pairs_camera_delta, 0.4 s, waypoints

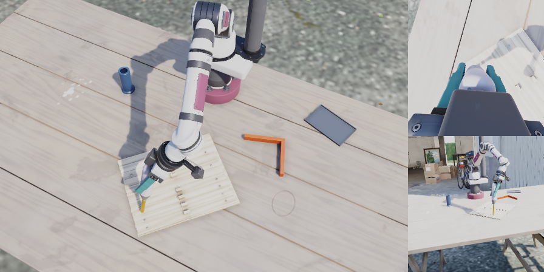R -158 122 1037, -51 48 72, 28 -70 66, 36. Camera 1091, 0 -56 -83

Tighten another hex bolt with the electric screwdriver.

position x=-17 y=+7 z=-6 rotation rx=+4.6 ry=+0.5 rz=-9.9 grip=-10
